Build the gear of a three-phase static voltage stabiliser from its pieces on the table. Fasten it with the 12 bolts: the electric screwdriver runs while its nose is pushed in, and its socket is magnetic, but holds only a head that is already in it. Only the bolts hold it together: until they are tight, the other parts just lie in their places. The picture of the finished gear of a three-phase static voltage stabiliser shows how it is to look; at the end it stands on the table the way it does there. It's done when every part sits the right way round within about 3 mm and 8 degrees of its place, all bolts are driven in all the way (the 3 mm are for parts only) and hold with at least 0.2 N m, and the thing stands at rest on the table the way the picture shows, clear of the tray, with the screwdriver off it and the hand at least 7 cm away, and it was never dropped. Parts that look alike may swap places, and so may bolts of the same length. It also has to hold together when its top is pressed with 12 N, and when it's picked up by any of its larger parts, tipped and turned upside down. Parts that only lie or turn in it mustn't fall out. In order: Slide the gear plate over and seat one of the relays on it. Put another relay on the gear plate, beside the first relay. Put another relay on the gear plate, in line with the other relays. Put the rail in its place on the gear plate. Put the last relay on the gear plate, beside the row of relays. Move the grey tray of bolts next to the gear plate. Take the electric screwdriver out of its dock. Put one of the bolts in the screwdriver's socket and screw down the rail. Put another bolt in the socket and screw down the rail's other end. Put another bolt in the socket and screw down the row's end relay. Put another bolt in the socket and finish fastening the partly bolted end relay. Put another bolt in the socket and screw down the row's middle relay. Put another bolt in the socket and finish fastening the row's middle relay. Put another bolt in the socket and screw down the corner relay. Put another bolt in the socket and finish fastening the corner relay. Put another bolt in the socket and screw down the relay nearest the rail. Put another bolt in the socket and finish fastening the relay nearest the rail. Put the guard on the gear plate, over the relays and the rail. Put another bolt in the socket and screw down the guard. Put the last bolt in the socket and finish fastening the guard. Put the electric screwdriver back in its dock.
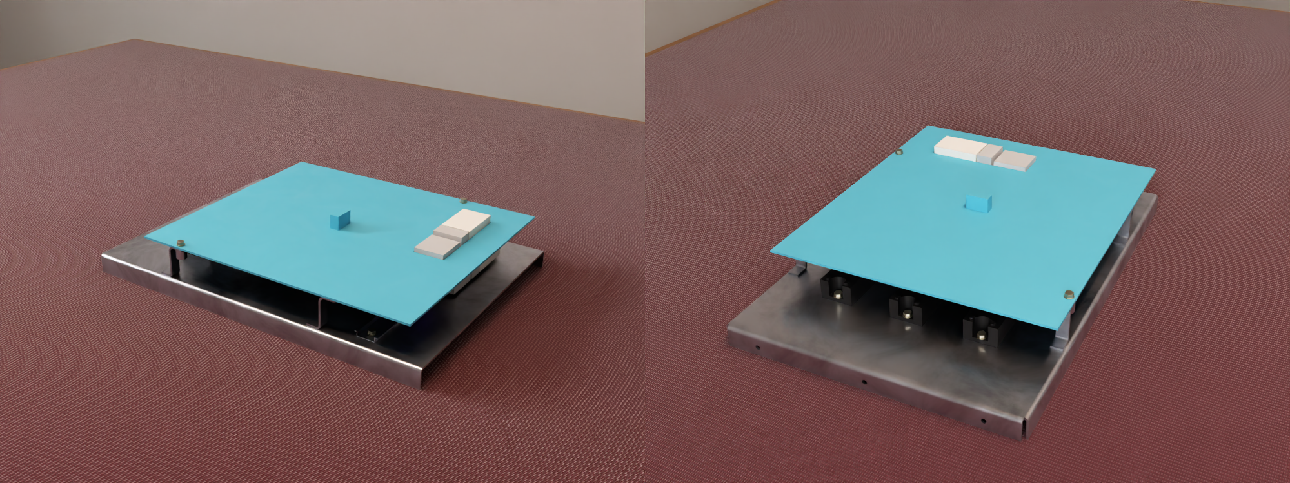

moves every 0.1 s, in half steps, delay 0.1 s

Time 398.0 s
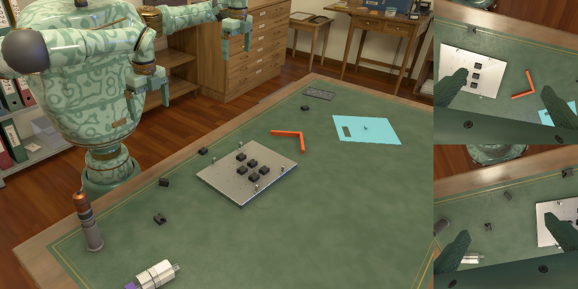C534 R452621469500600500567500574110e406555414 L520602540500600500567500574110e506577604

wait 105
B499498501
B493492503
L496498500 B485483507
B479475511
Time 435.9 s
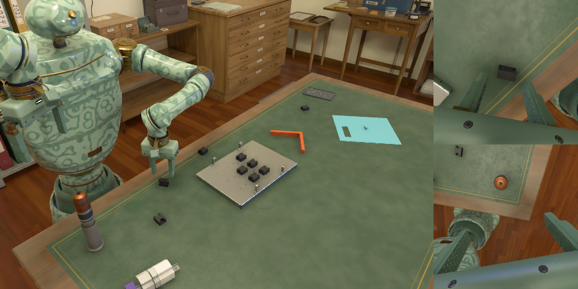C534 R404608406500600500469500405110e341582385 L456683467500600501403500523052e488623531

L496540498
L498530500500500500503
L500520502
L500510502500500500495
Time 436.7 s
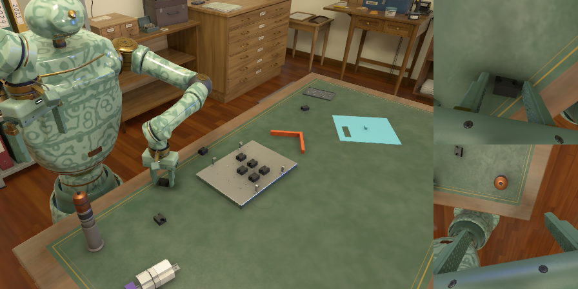C534 R403608406500600500469500405110e341582385 L455691467500600500403500523031e486629532

L500498500500500500490
L500498500500500500490
L500498500500500500490
hold
hold
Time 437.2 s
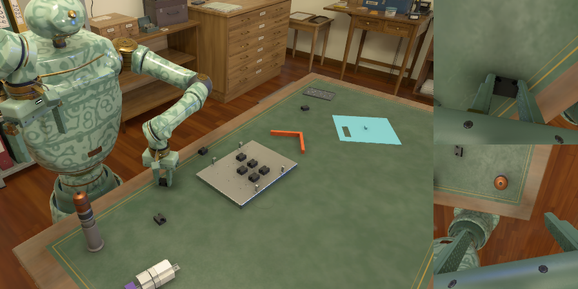C534 R404608406500600500469500405110e341582385 L456690466500600500403500523032e486628532

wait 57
R502500502500500500490
R511502507500502500500 L498490502
R525508514502506498466 L500476502
R550516524506510495500 L500454502
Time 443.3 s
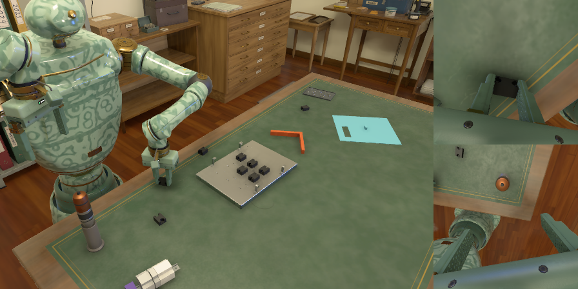C534 R406609408501600501467501406072e344583385 L456688467500600500403500523032e487627532

R574524532509512493479 L500436500
R583528535511512493500 L502432494496502504500
R589530535511514493496 L503436486489504509500
R591530537511516491500 L506446474477510516500
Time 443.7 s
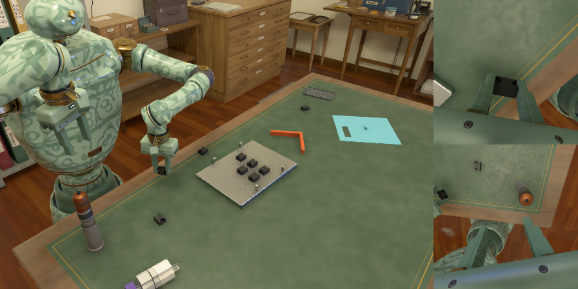C534 R424615415506600508458510410047e359589386 L456674465497600496403498525032e489620533

R591530537513516491500 L511456459464516525500
R591528537513514493500 L516462449453518530500
R591528535513514493500 L520462445447518532500
R590528533513516491500 L522460446443518530500e488562545
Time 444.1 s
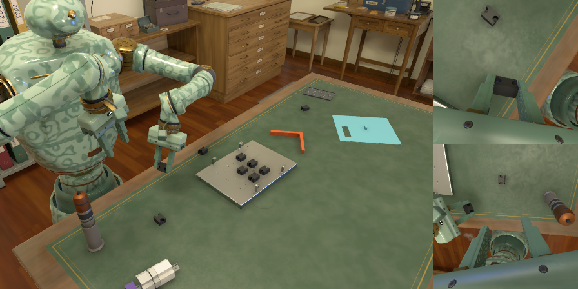C534 R445621422512598517449520416047e376596390 L459664455473590467409488540032e490626543

R586530533511516493500 L523462444439518529500
R577534534511514493500e557540535 L523462444440516527500
R565538535509510493500 L522462446440512525500
R544548528506506495500 L522464450442510523500
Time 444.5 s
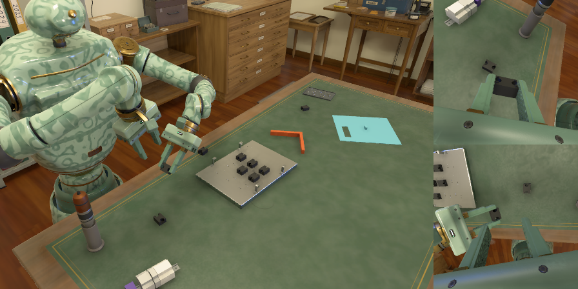C534 R462629430518596523442529424047e388604398 L464656442451560438418491556032e485639547

R524556520 L521466458446508522500
R513546513 L515474467459506517500
R507528509 L508484481475502510500
R502514504 L501492490488500505500
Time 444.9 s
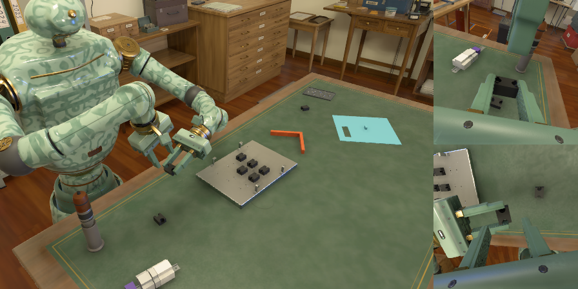C534 R466639433519595524441531425047e390610400 L468650435441533426421499562032e480647544

hold
hold
hold
hold
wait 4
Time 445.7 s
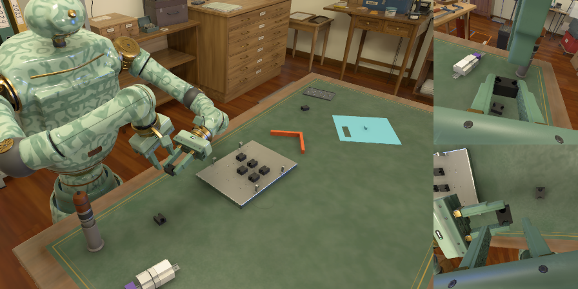C534 R466640433519595524442531425047e390611399 L468650435441531425421499561032e480648544

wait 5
R500502502500502500503
R502506502
R504514504500500500490
R505524508
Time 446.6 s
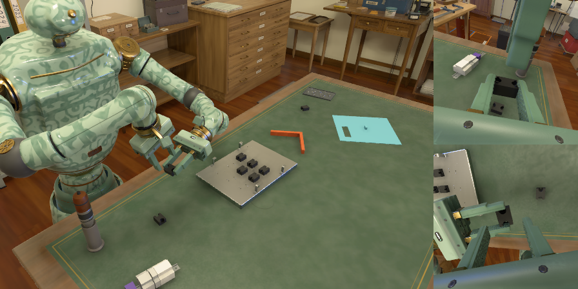C534 R467641433519595524441531425045e390612400 L468650435441531425421499561032e480648544

R507530511502500502500
R509530511
R507526509
R504522506
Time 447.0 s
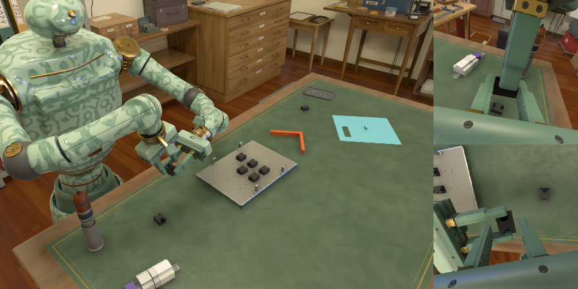C534 R469648435518595525441531426040e392616402 L468650435441531425421499561032e480648544

R502516504
R502510502
R502506502
R500502502
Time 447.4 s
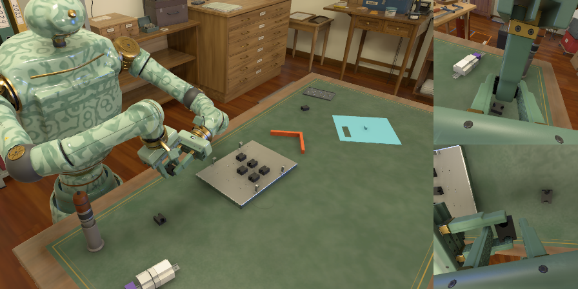C534 R469651436518595525441531426040e392617402 L468650435441531425421499561032e480648544

hold
R498498502500500498461
hold
hold
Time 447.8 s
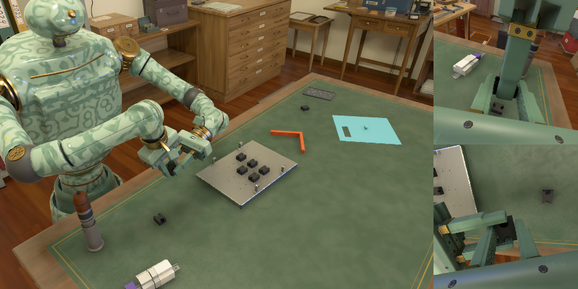C534 R469651436519595525441531426024e392618402 L468650435441531425421499561032e480648544

hold
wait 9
L500500500500500500514
hold
hold
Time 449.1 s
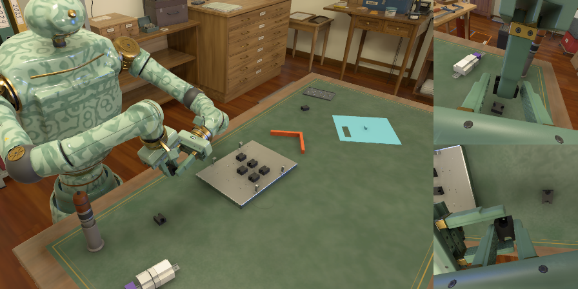C534 R469651436519595525441531426024e392618402 L468650435441531425421499561046e480648544

L498498502
L502496506
L509494511
L516490521
L523484534
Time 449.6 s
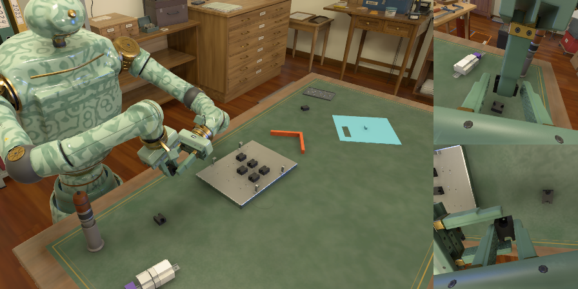C534 R469651436519595525441531426024e392618402 L469649436441531425421499561046e481647546

L531480545500500498504
L534476553502502498500
L529478563511502493500
L522482574521500484500
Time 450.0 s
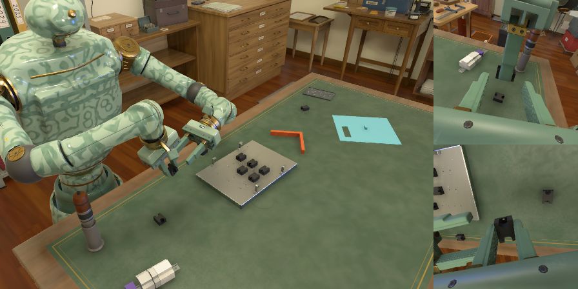C534 R469651436519595525441531426024e392618402 L476645447442533426421499562050e484642555

R492496497498500502500 L513484585534500473509
R479492490 L506484595545502465500
R457486481496500504500 L504484601551502460500
R434480471494500505500 L502484604553500460500
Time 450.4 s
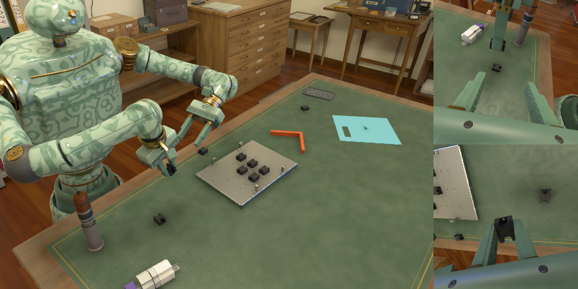C534 R466650435518595524440530425024e388617399 L479641466452564439421500562059e489626568

R419476463491500507500e447486458 L501482606555500460500
R411478461489500509500 L501478606556500458500
R411480461489498509500 L504476603555500460504
R411476459489498509500 L506476601553502462500
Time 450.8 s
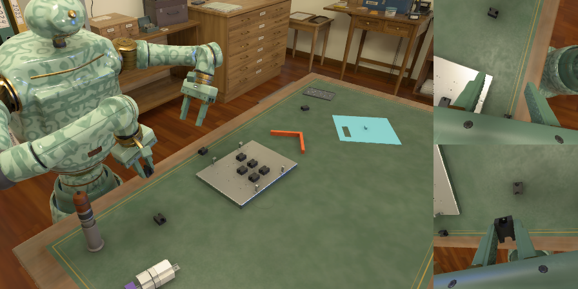C534 R448646427514598517439522424024e375613390 L480637489478593471421500561060e491608574

R411474459489500509500 L505478585543502467497
R409474461491500509500 L501484558530500476500
R409474463491500509500 L499490532519500487500
R411474463489500509500
